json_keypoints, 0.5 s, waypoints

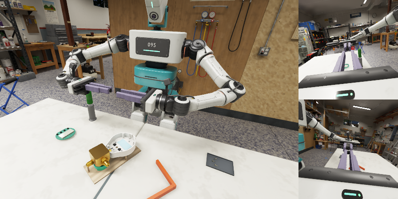R 461 -86 288, 0 100 1, 100 0 0, 10. L 459 -18 285, -1 -100 0, -100 1 0, 23. Base. Camera 933 280 540, -84 -30 -45, -36 93 4
{"right": {"points": [461.5, -205.6, 287.7, 445.9, -85.7, 288.5, 476.3, -85.6, 288.5]}, "left": {"points": [459.5, 102.0, 284.6, 437.2, -17.8, 284.7, 480.6, -18.1, 284.7]}, "base": [0.0, 0.0, 0.000]}

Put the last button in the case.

{"right": {"points": [461.6, -205.7, 287.7, 447.2, -85.8, 288.5, 475.2, -85.7, 288.5]}, "left": {"points": [462.3, 58.0, 286.1, 440.9, -62.0, 286.4, 484.3, -61.9, 286.0]}, "base": [-0.1, 0.0, 0.000]}
